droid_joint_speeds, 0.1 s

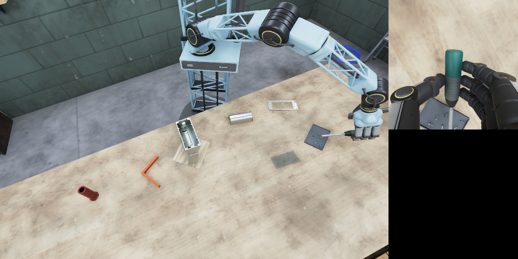R joints -50 64 29 64 -27 41 74, 438 865 108, 1 33 -95, 100 6 3, 25, tips 0 -26 176, 30 23 178, 0 23 178, -30 23 178. Torso joints 507. Base. Camera 1110 251 970, -53 -20 -82, -21 97 -10

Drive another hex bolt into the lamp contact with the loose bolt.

[-0.06, 0.10, -0.03, -0.06, 0.04, -0.09, 0.11, 0.93, 0.000, 0.000, 0.000, 0.000, 0.000, 0.000, 0.000, 0.000, 0.000, 0.000, 0.000, 0.000, 0.000, 0.000, 0.000, 0.00]
